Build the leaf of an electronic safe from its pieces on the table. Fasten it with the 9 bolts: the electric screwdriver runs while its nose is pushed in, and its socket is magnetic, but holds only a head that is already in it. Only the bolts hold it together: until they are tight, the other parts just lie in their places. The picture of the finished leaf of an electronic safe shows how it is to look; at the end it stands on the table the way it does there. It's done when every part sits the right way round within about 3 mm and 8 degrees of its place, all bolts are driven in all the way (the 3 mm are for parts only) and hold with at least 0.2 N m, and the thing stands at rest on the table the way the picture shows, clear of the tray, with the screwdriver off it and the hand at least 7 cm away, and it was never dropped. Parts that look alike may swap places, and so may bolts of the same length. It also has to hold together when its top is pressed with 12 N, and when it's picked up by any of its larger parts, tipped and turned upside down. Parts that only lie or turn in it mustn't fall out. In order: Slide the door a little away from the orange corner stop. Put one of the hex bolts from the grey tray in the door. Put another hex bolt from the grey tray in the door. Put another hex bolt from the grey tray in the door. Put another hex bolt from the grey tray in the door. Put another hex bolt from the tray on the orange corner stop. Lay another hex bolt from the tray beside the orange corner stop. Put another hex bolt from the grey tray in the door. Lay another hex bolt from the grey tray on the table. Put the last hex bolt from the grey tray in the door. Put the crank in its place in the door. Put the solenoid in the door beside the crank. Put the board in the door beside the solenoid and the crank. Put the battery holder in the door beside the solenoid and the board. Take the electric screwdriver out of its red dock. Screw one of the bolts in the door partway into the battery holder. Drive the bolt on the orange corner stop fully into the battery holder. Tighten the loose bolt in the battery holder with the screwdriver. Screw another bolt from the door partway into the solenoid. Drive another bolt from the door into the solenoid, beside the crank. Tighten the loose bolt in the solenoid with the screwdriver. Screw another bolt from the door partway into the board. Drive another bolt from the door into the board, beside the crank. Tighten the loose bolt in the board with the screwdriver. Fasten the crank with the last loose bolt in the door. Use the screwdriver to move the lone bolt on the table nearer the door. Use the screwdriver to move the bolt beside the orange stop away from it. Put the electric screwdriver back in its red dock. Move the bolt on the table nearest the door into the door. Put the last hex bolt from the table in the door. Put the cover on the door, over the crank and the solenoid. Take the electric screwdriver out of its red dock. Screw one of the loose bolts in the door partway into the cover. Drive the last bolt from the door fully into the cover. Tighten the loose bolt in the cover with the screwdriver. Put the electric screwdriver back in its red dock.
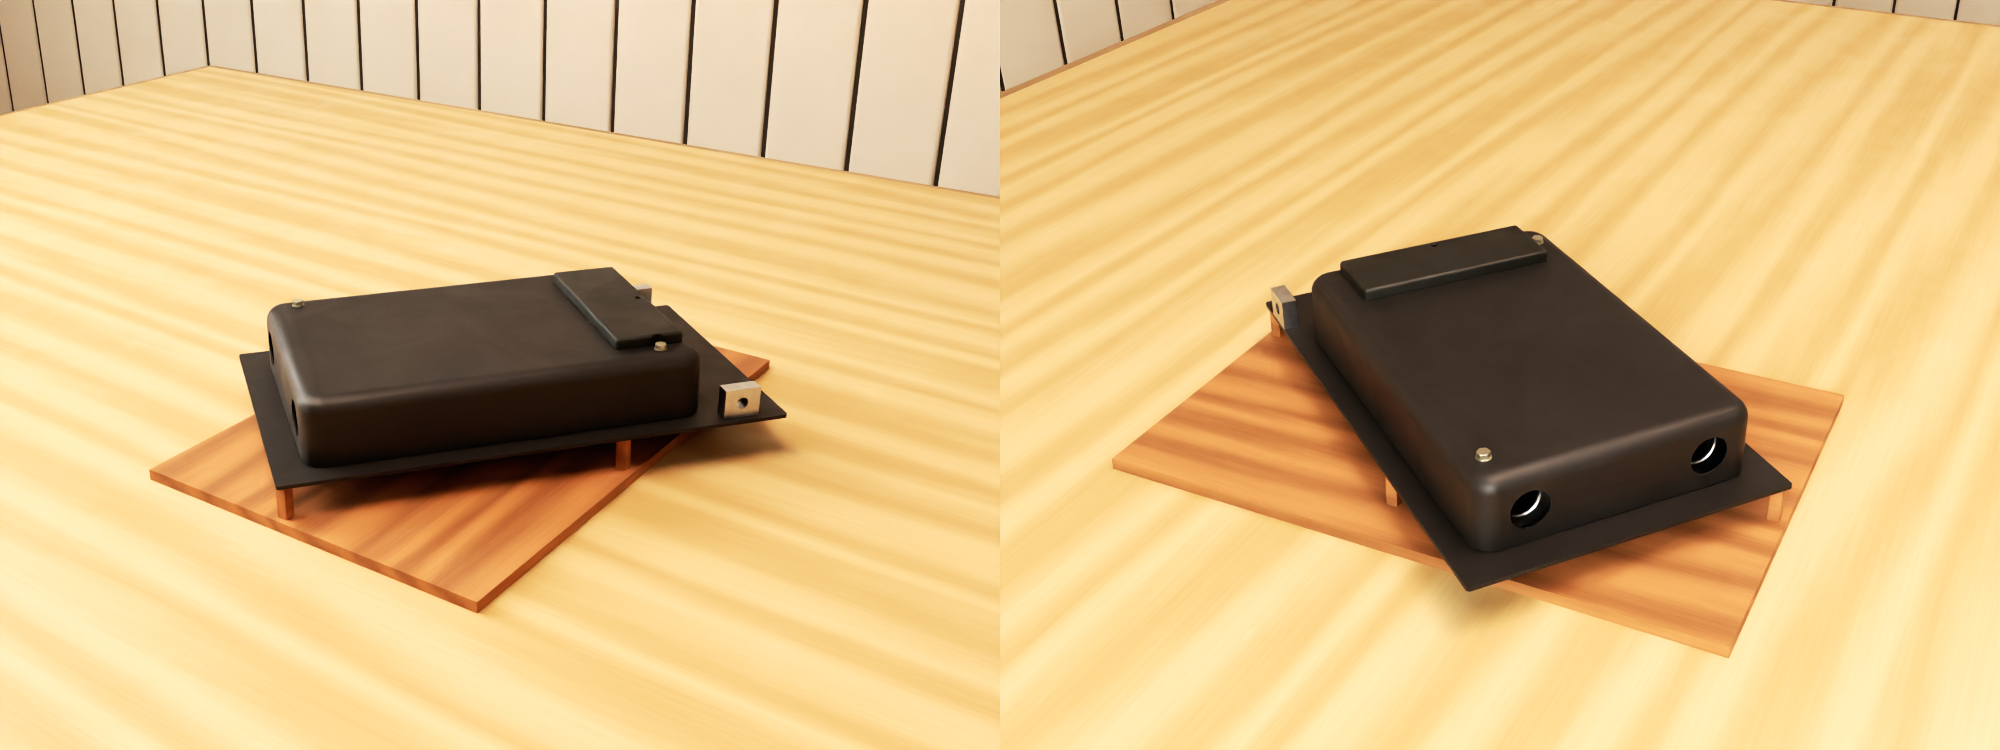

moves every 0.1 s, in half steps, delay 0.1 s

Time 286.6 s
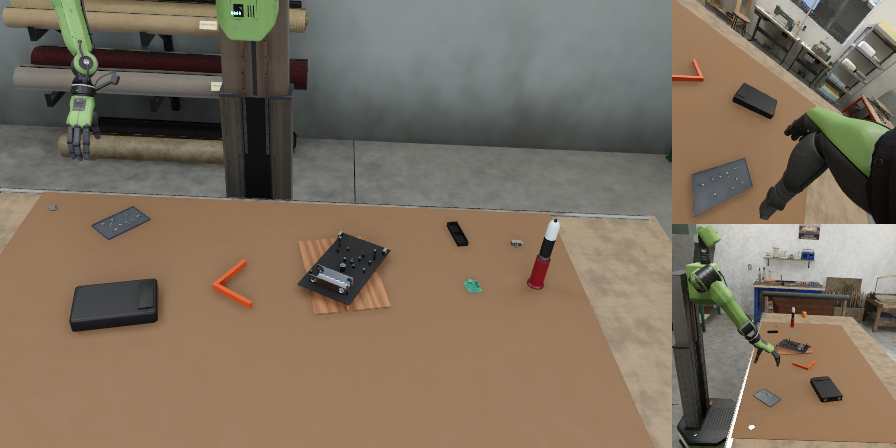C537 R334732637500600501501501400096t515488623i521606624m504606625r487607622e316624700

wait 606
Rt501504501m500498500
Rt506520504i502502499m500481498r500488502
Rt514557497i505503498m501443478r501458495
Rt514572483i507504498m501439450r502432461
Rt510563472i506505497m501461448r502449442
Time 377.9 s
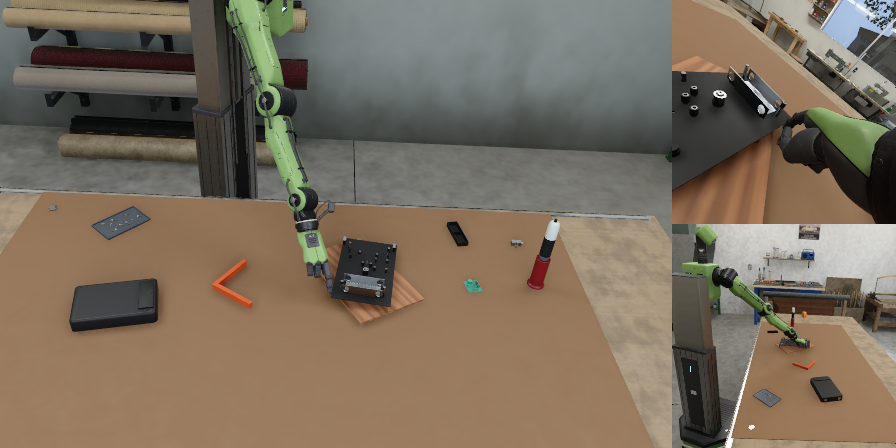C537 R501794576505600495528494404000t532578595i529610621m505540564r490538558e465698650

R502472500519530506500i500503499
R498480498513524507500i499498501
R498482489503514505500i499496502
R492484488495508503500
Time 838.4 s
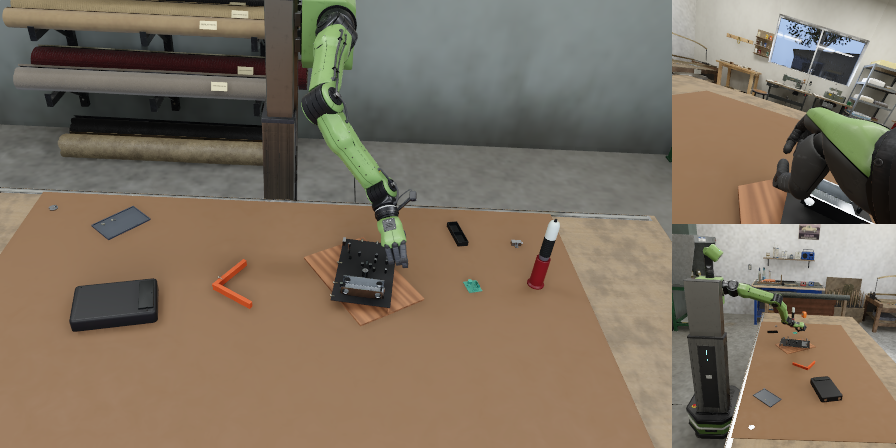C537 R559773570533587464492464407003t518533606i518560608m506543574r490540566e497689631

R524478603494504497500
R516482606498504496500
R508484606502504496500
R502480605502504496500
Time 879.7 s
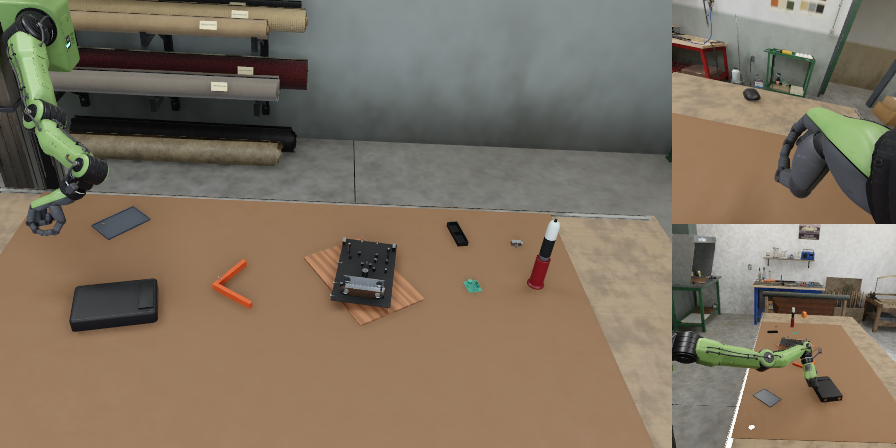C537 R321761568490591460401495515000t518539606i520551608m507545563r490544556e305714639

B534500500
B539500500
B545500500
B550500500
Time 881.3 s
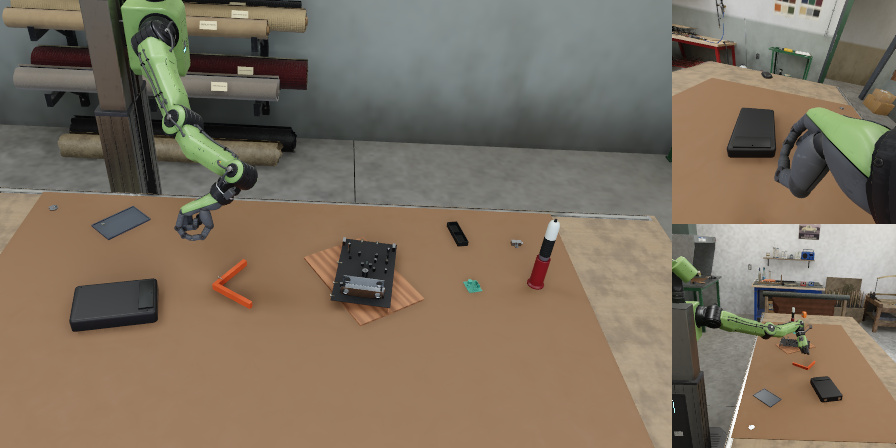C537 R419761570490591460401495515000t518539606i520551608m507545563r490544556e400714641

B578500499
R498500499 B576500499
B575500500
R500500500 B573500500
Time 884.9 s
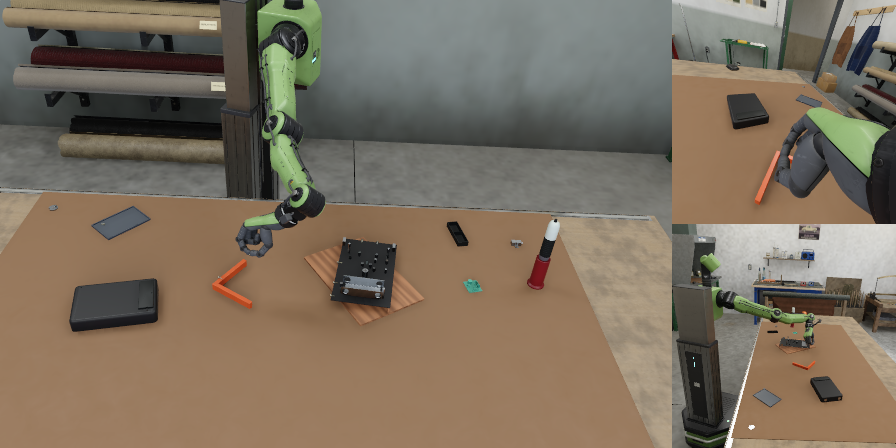C537 R448761558475592468415495552000t518539606i520551608m507545563r490544556e468710631

R550498506500494500500 B500500482
R524498504 B500500468
R468500497500504500500 B500500459
R452502496500508500500 B500500465
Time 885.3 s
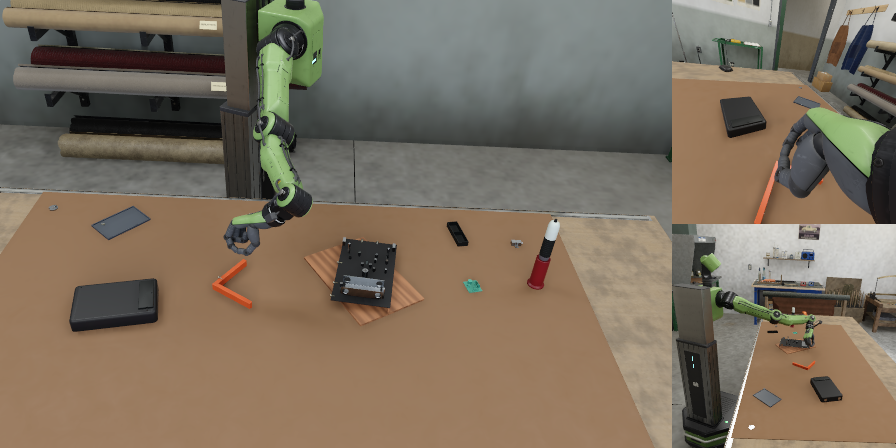C537 R437761559473591470418494558000t518539606i520551608m507545563r490544556e459711630

R494500501500502500500 B500500481
R552498502500492500500
R579496501498488500500
R560498502498490500500
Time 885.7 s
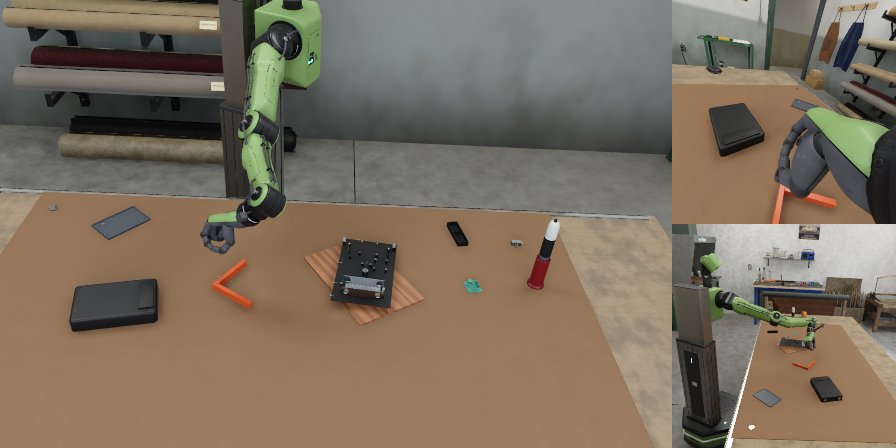C537 R433761560473592470419495559000t518539606i520551608m507545563r490544556e454712631

R528500502t502505498
hold
hold
Rt501505498
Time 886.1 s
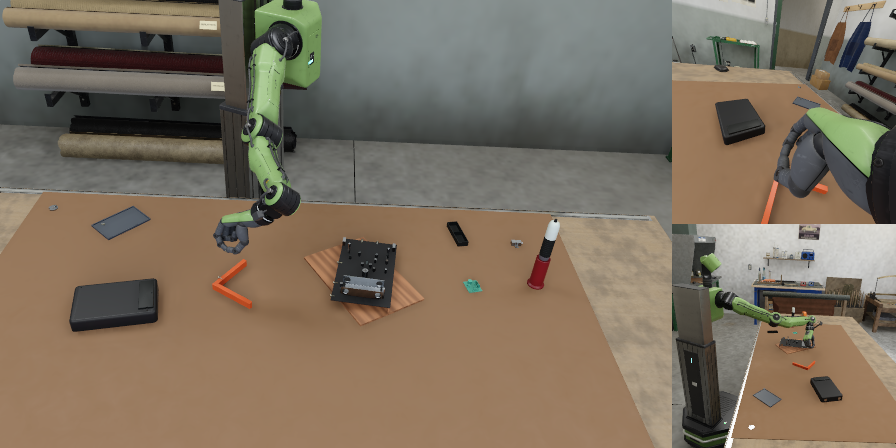C537 R439761560474591469417496556000t519539606i520551608m507545563r490544556e456714631

hold
hold
hold
hold
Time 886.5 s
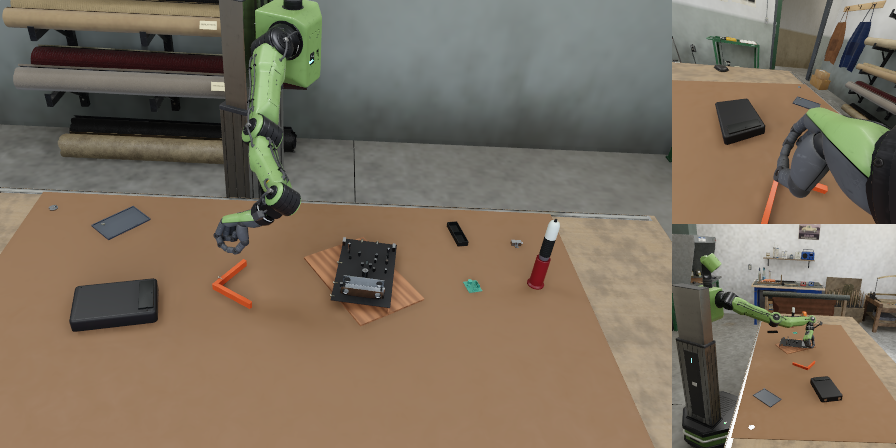C537 R439761560474591469417496556000t519539606i520551608m507545563r490544556e456714631

hold
hold
hold
Rt500505498
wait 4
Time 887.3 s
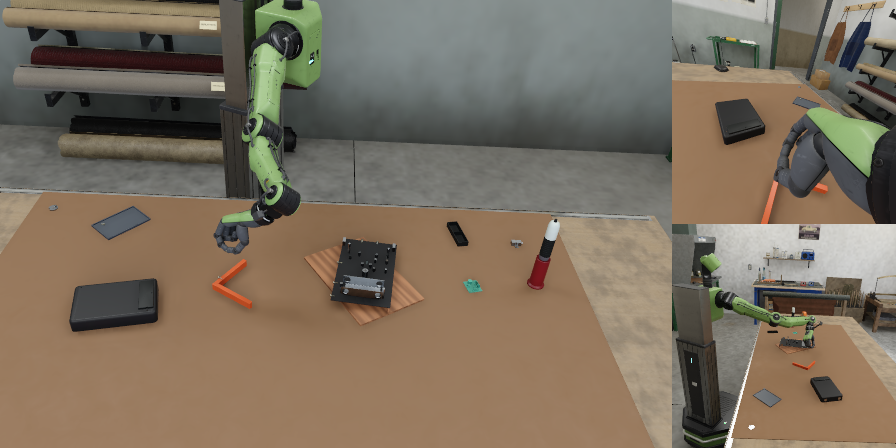C537 R439761560474591469417496556000t519538607i520550608m507545563r490544556e456714631

Rt499508496i500495498
Ri500496497
hold
Ri501495497
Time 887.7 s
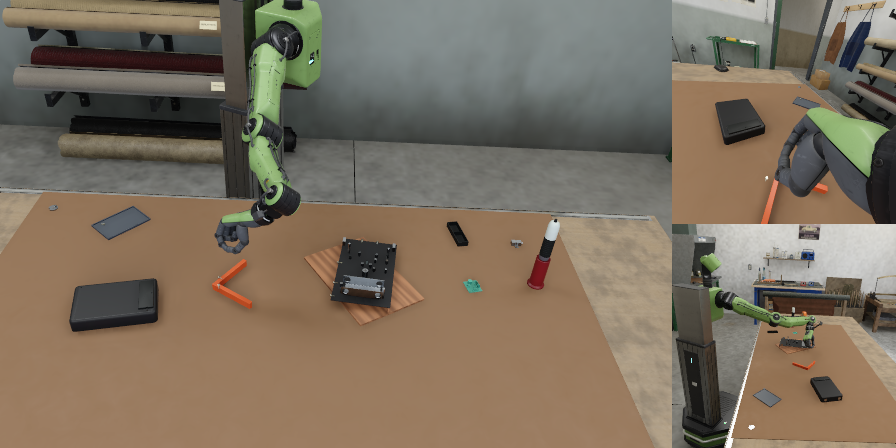C537 R439761560474591469417496556000t518540606i519550607m507545563r490544556e456714631

hold
hold
hold
hold
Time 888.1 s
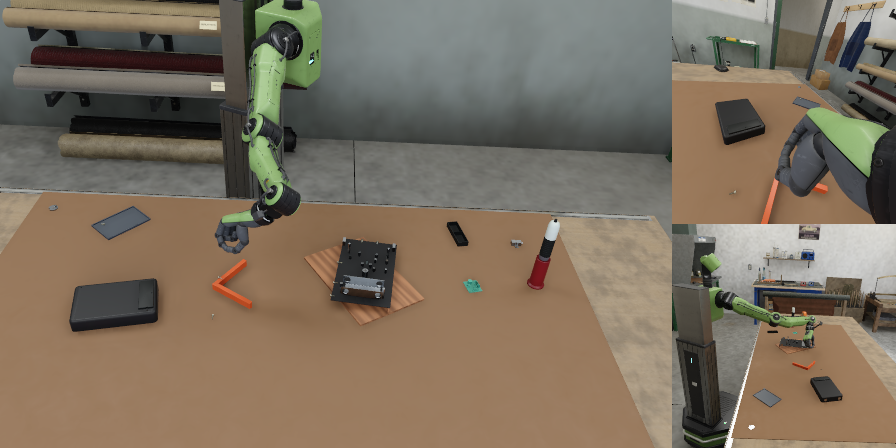C537 R439761560474591469417496556000t518540606i519550607m507545563r490544556e456714631

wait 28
R500506500
R500520500e500520500
R502536500e500540500
R502550500e498554500
R500558500e498560500
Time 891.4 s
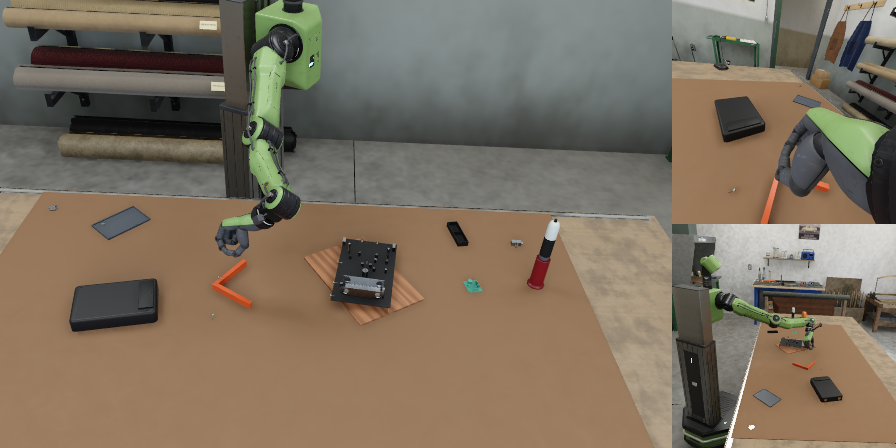C537 R439767560474591469417496556000t518540606i519550607m507545563r490544556e457721632

R500564500e500566500
R500562500e498568500
R500556500e496568497
R500546498e496560497
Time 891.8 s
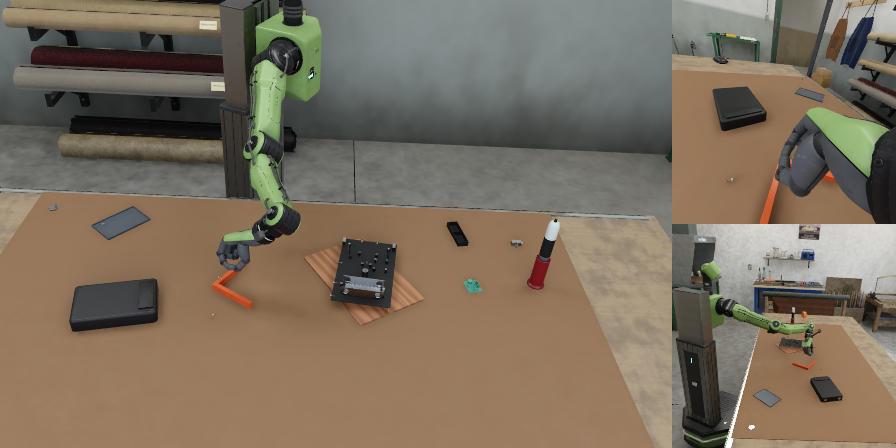C537 R439778560474591468417496556000t518540606i519550607m507545563r490544556e457729632

R500532498e496548497
Re496530497
hold
hold
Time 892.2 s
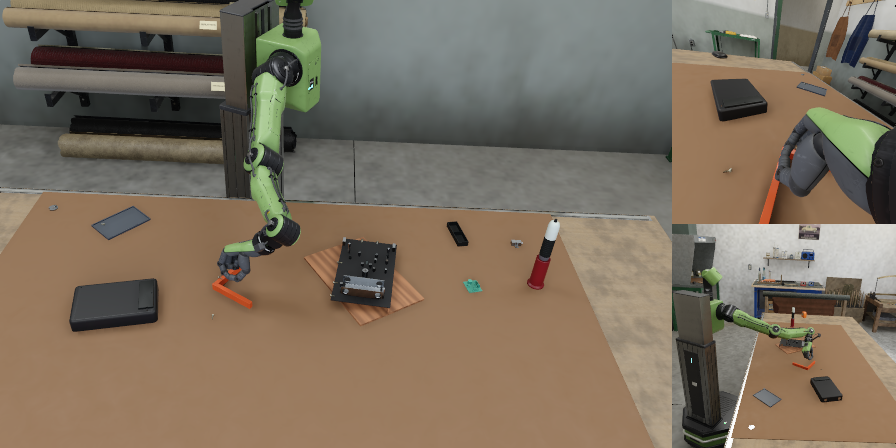C537 R439785560474591469417496556000t518540606i519550607m507545563r490544556e456738631

hold
hold
hold
hold
hold
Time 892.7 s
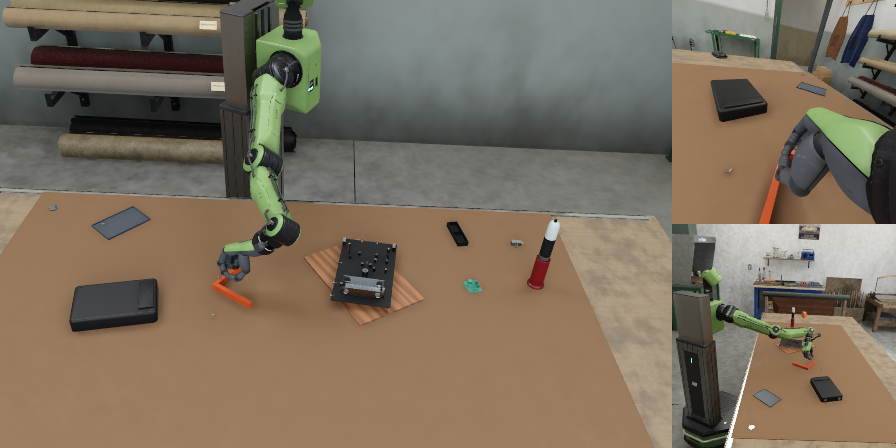C537 R439785560474591469417496556000t518540606i519550607m507545563r490544556e456738631

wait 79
Rt500504498i500498499
Rt503508498i499505506r500499500
Rt509523493i499528516m499498500r500498500
Rt513532489i506550515r500497501
Rt511527490i507544507m499496501r500497501
Rt506514495i507525499r500497502
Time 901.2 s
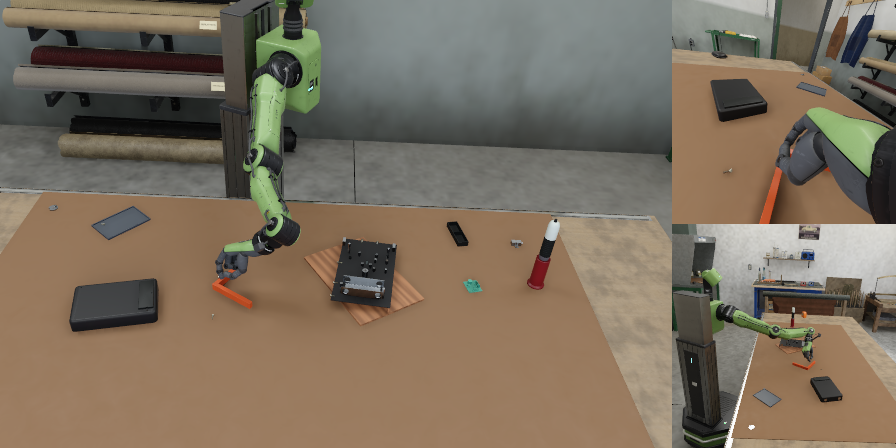C537 R439785560474591469417496556000t529565600i521589625m506543563r490541557e456738631

Rt502507497i506512497r500497502
Rt501505497i504508498
hold
hold
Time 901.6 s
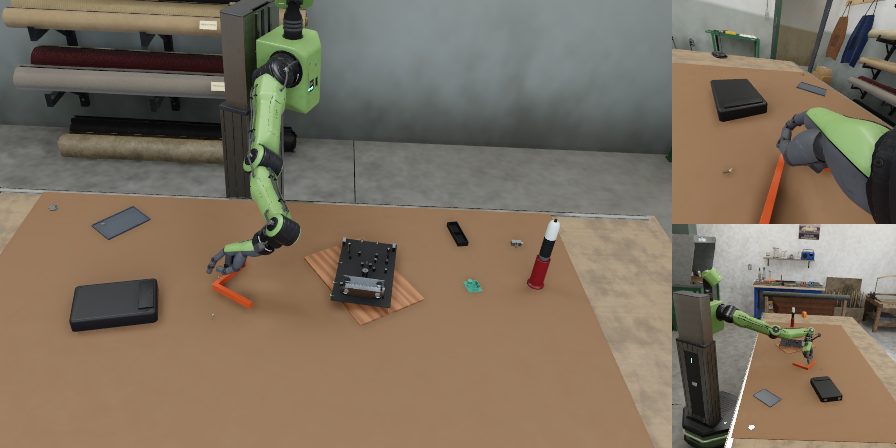C537 R439785560474591469417496556000t533577595i528609622m505540564r490538559e456738631

Rt500501500
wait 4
R502494500
R502482500e500482500
R500468500e500468500
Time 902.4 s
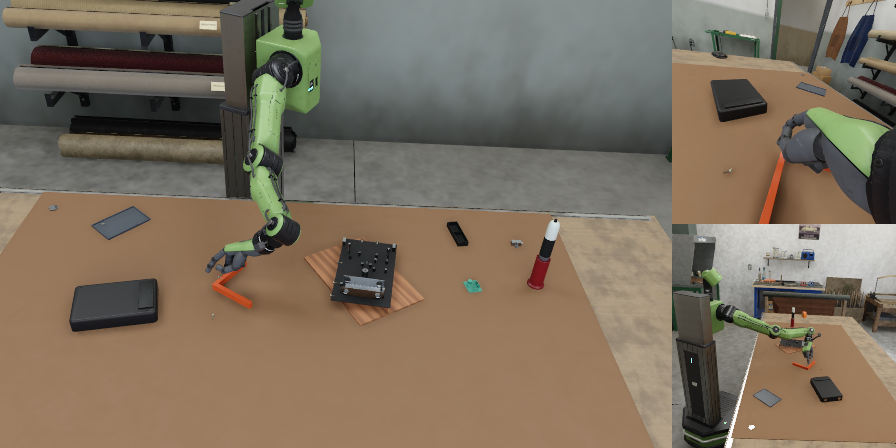C537 R439784560474591469417496556000t533578594i529610622m505540564r490537559e456738631

R500458502e502454500
R500452502e502450500
R500442500e502440500
R500434500e502430500
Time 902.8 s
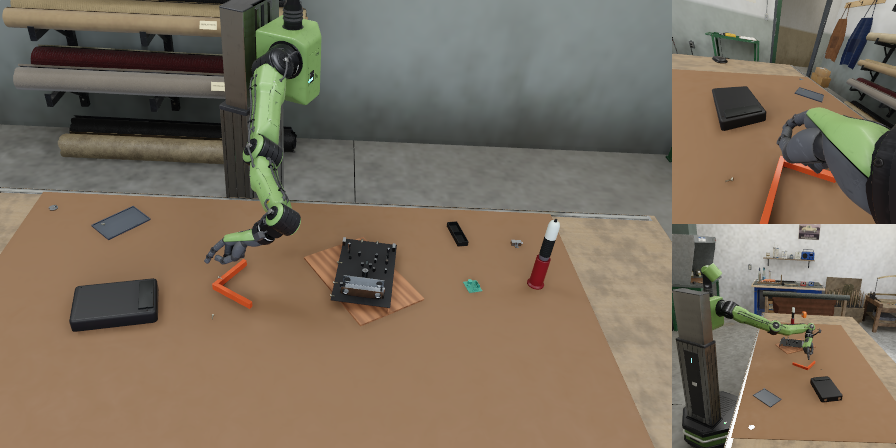C537 R439775560474591469418496556000t533578594i529610622m505540564r490537559e456730631

R500428502e502422502
R502426502e504414503
R502424502e506406503
R500426502e507398505
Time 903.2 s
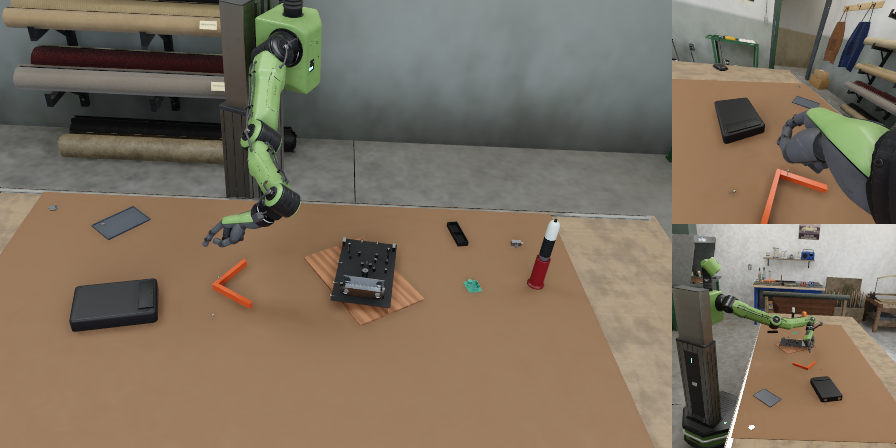C537 R439760560474592469418496557000t533578594i529610622m505540564r490537559e455718631

R500428502e509394507
R500434502e511392508
R499442504e515392510
R500450502e515398510
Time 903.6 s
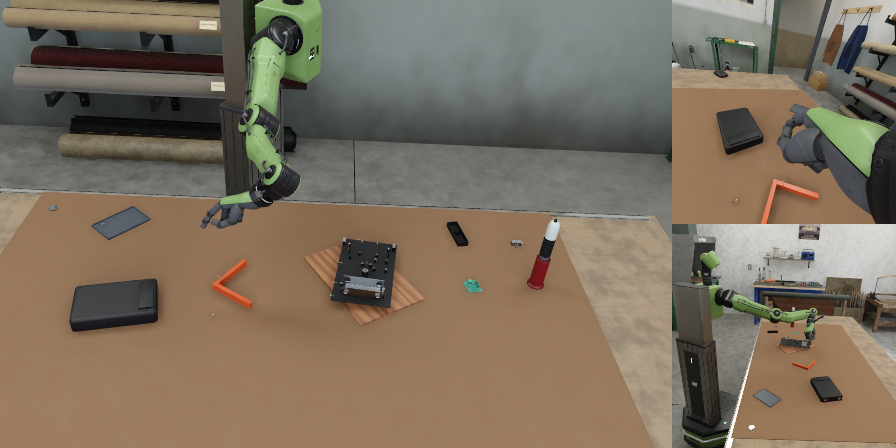C537 R439745560475592470418496557000t533578594i529610622m505540564r490537559e454707630

R502460502e517404510
R502470502e517416510
R501484504e515430510
Re513446510
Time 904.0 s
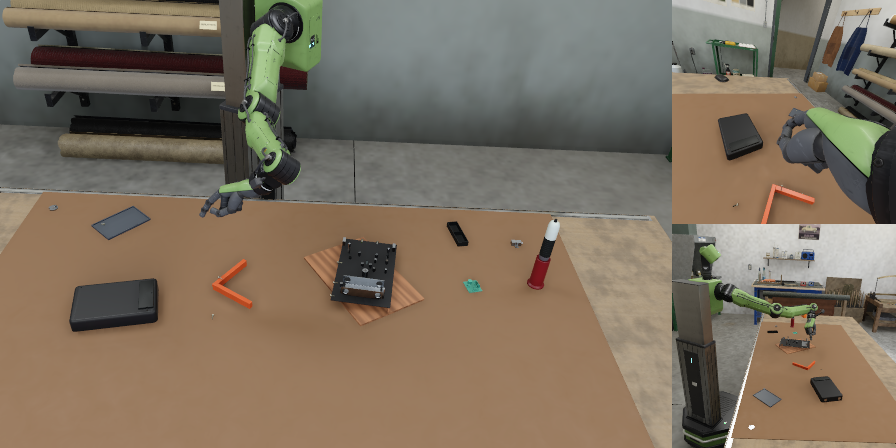C537 R439737560475592469418496557000t533578594i529610622m505540564r490537559e455697630

R500500502e511462508
Re507474505
hold
hold
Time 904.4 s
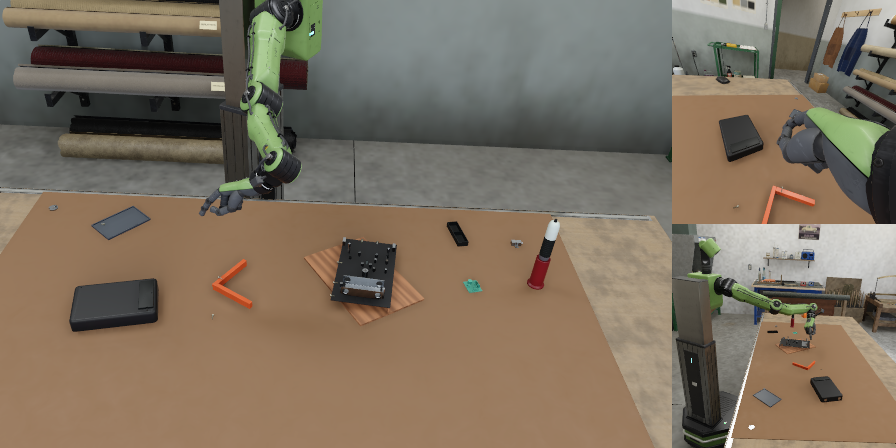C537 R439737560474591469417496556000t533578594i529610622m505540564r490537559e456691631

hold
B500500499
R492496499 B500500492
R474496500500504500500 B500500480
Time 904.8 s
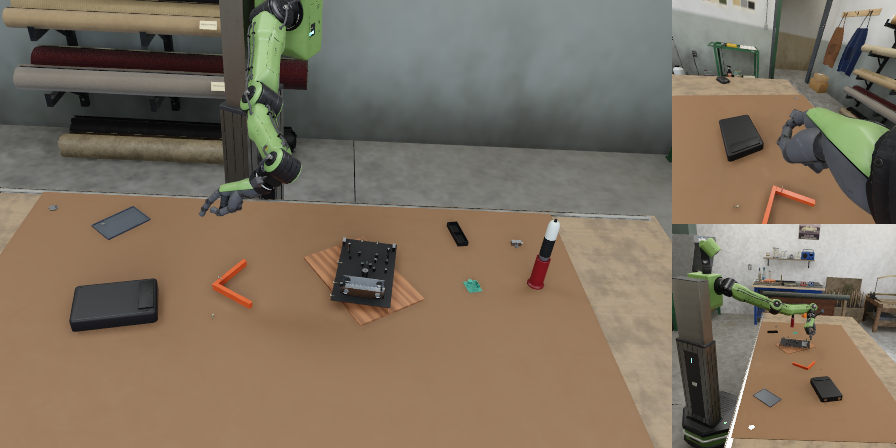C537 R438737560474591469418496557000t533578594i529610622m505540564r490537559e456690631

R448498499502510500500 B500500466
R429500502502512500500 B500500454
R423502505502512500500 B500500444
R427500512500512500500 B500500435
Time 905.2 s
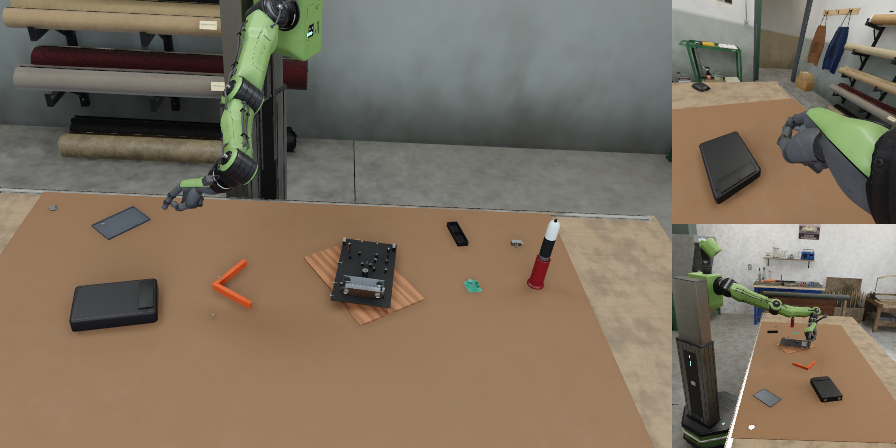C537 R408737564469592475428495569000t533578594i529610622m505540564r490537559e444687631

R438500517500510500500 B500500428
R447498518500508500500 B500500422
R457498518500506500500 B500500419
R470498515500506500500 B500500419
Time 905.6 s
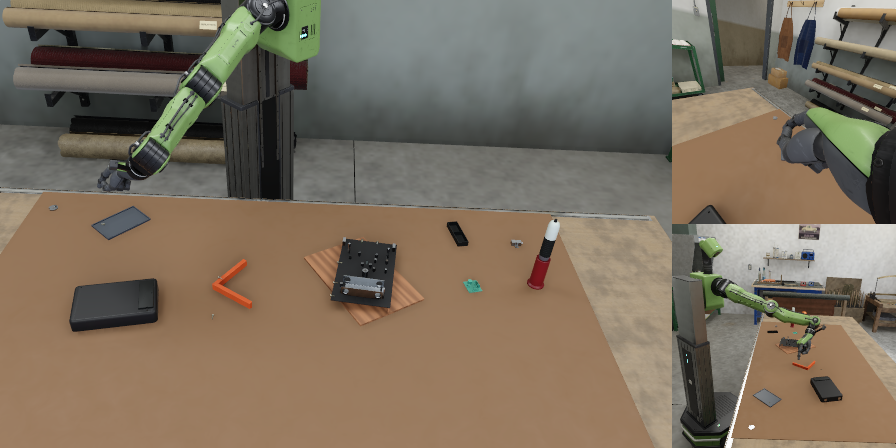C537 R357738585463592485450494587000t533578594i529610622m505540564r490537559e416683636

R488500509 B500500420
R501498502 B500500423
R511498494501498502500 B500500429
R519498484501496502500 B500500437
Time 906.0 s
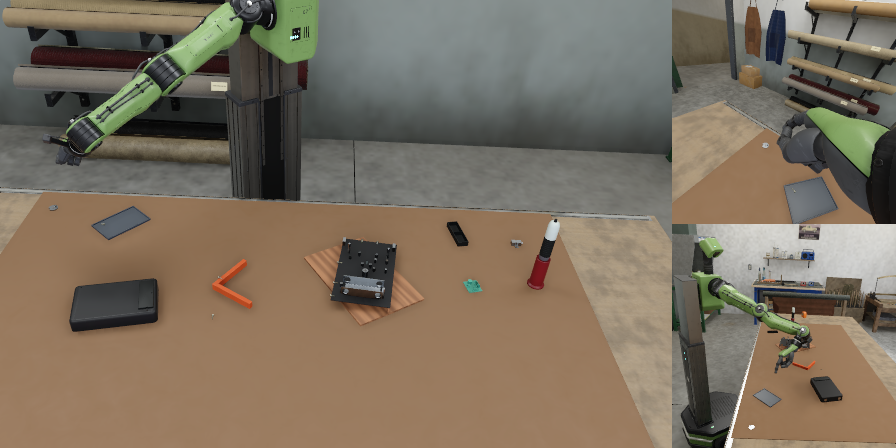C537 R318738614461592494473494596000t533578594i529610622m505540564r490537559e388682649

R531500472500494500500 B500500446
R540498464500492500500 B500500457
R548498455498490501500 B500500469
R554498449498488501500 B500500482
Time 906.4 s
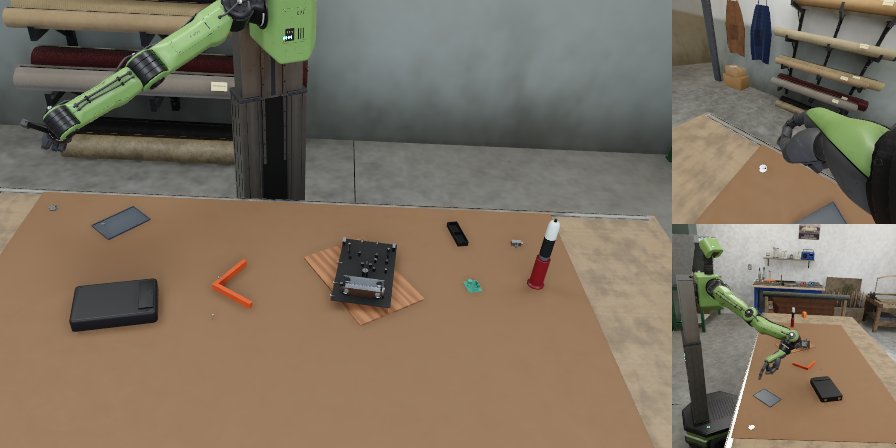C537 R305737629460592498482495598000t533578594i529610622m505540564r490537559e372685662

R559498447498488501500
R555498453498488501500
R544498465500490500500
R526498481500494500500
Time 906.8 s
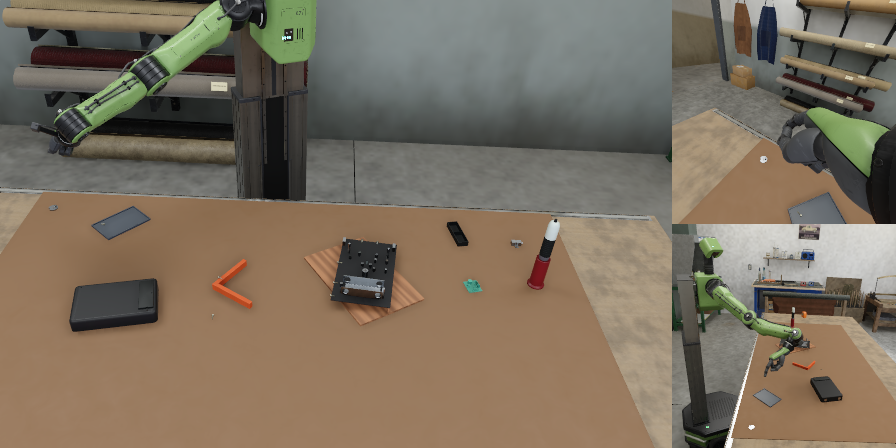C537 R313737622459591494476495597000t533578594i529610622m505540564r490537559e374689663

R513500491
hold
hold
R500498500500500500500
hold
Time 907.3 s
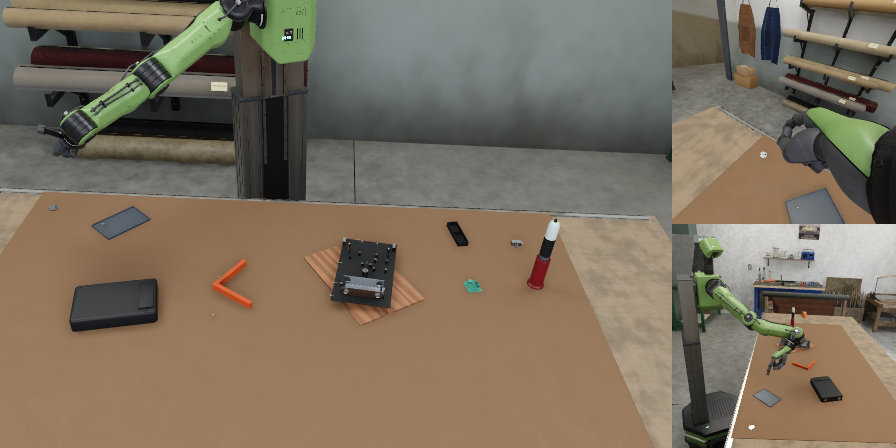C537 R316737620460591493474495596000t533578594i529610622m505540564r490537559e375691663

hold
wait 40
R500492500
R500482500e500482500
R500480500
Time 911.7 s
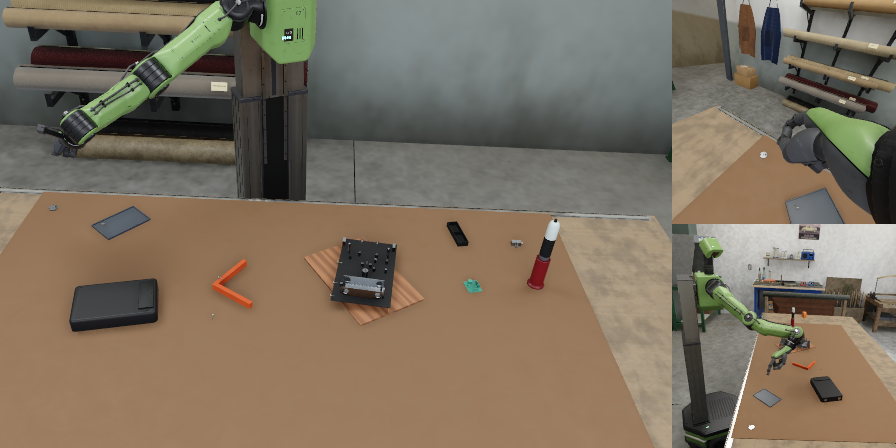C537 R316736619460591493474495596000t533578594i529610622m505540564r490537559e375689663

R503488501
hold
hold
hold
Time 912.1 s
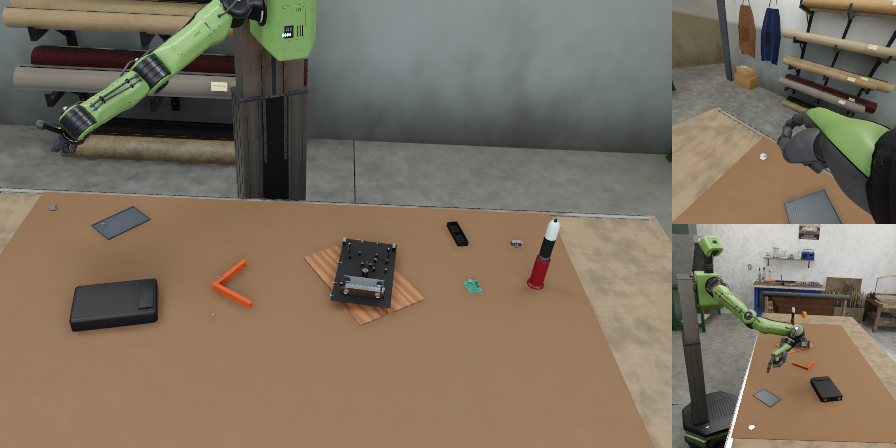C537 R316734620460591493474495596000t533578594i529610622m505540564r490537559e375688663

hold
hold
R500502500500498500500
R506518494503488501500
R516538487508476502500
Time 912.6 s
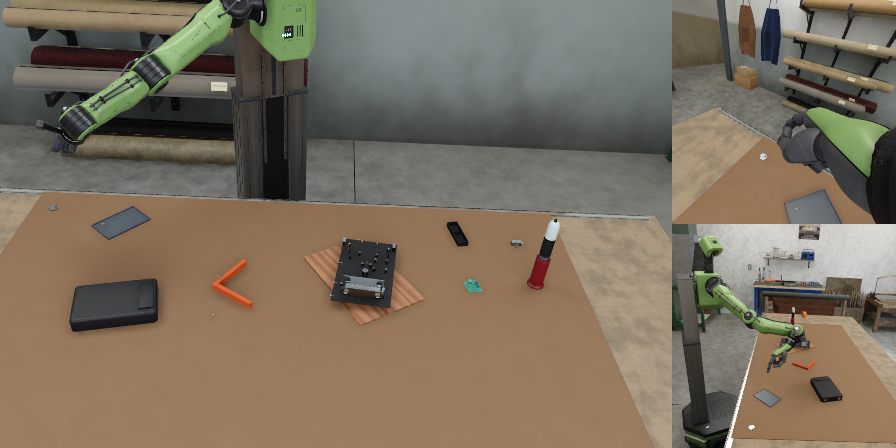C537 R316734619460591493474495596000t533578594i529610622m505540564r490537559e375688663

R522552486511468502500
R526556488513464501500
R526558493513464501500
R528562496512464500500
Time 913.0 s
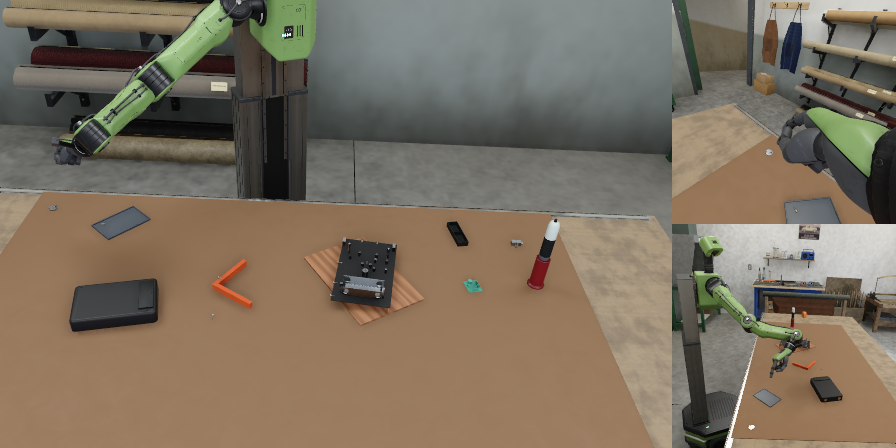C537 R320745617460591492452487587000t533578594i529610622m505540564r490537559e376698668

R529562500512464497500
R531562504514466496500e504536533
R534564509514466496500
R537570514514466496500
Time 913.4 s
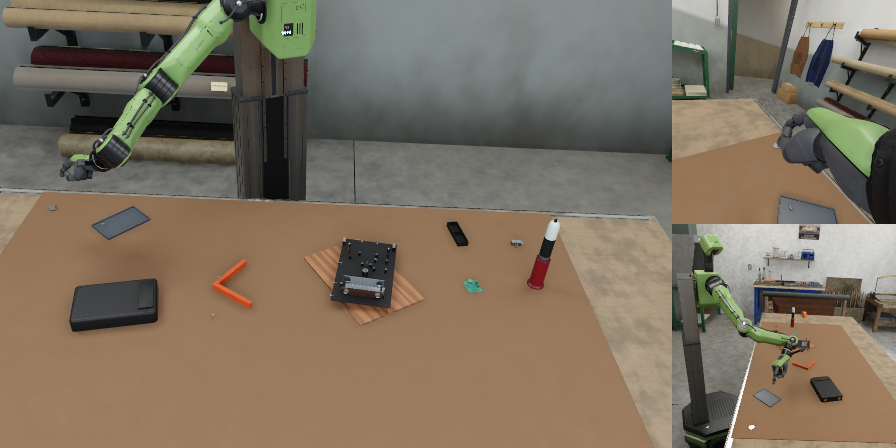C537 R326758617464593491432480571000t533578594i529610622m505540564r490537559e377707675

R536566519514466496500
R537568528516468495500
R539568534517468494500
R539568539516468492500
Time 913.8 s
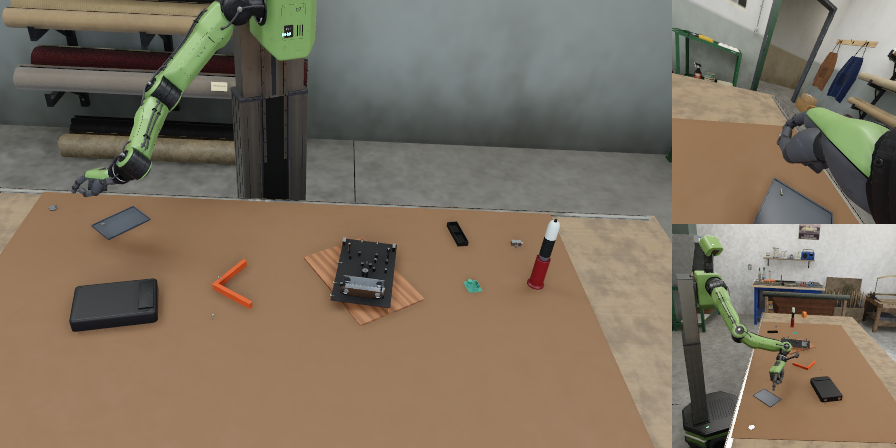C537 R334772622469595493417476550000t533578594i529610622m505540564r490537559e376714684

R540566543516468492500
R540562543517470489500
R536556541515476490500
R531548537511480491500
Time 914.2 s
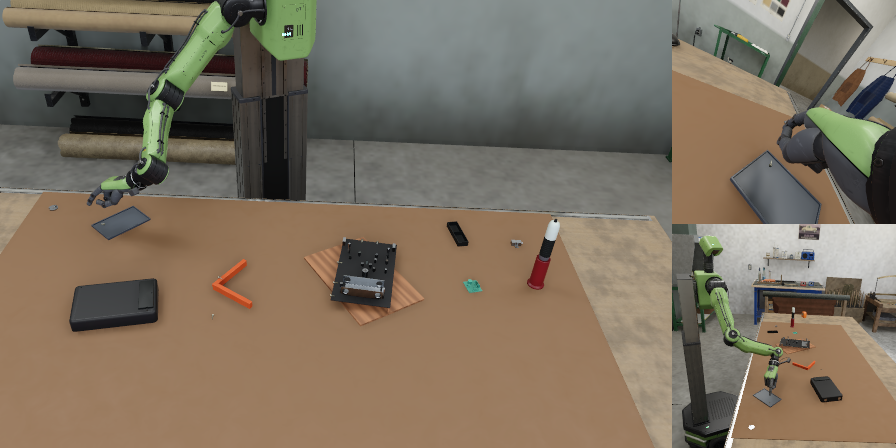C537 R341784630475597498407477530000t533578594i529610622m505540564r490537559e375718693

R522538531507484493500
R517528527508488495500
R510514515
R506506506502498499500
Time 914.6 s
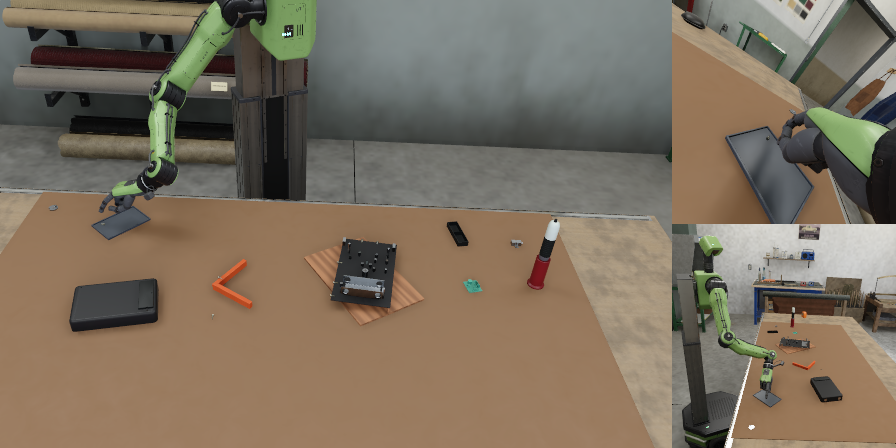C537 R347792637480598502403480517000t533578594i529610622m505540564r490537559e375721699

hold
hold
hold
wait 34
R499502491499498498500
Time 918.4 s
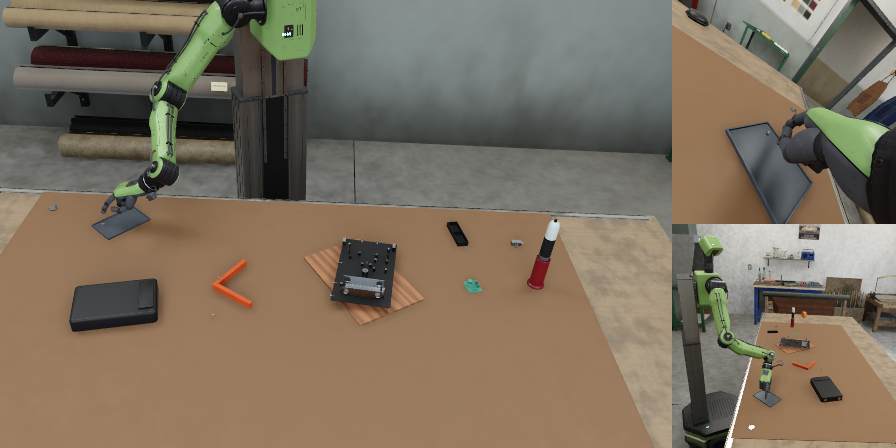C537 R347793637481598503403480516000t533578594i529610622m505540564r490537559e375721700

R498504482500496496500
R498504475500496496500
R497502473500496496500
R496506479500496496500
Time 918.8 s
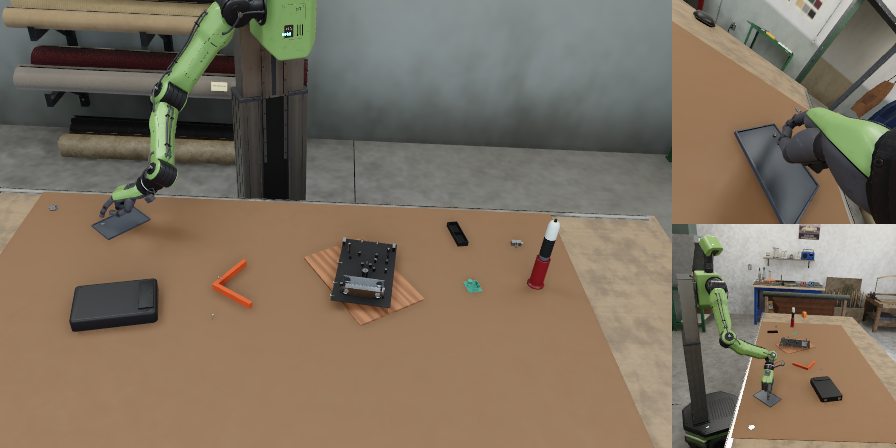C537 R347794634483598502402483514000t533578594i529610622m505540564r490537559e376721698

R496512486
R497514495498498497500
R499512498
R500506500499500498500
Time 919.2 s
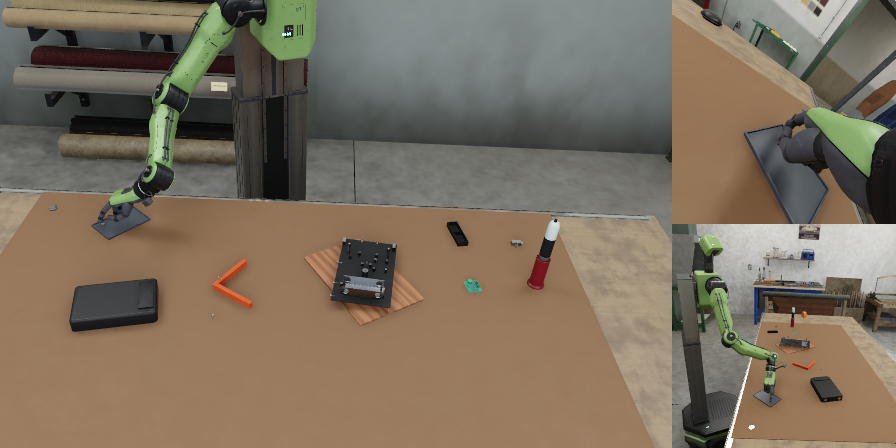C537 R346796631485599501402485512000t533578594i529610622m505540564r490537559e378722695

R500502500
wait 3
R501500502
R501502502
R501504502502500499500
